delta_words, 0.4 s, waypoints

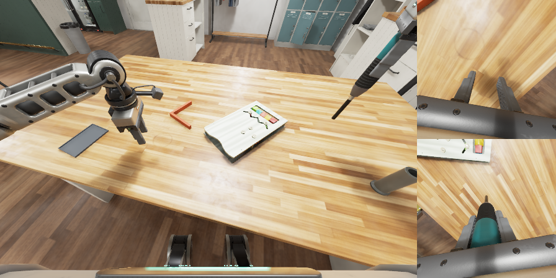R 397 148 341, 0 100 0, 59 0 81, 34. L -214 345 307, 0 100 0, 15 0 -99, 40. Base. Head 0 50. Camera 442, 0 77 64, 100 0 0

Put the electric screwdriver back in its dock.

R right 40 up 1 near 38 cw 5 close 34 L right 40 up 1 away 17 cw 5 B500500393 E500500
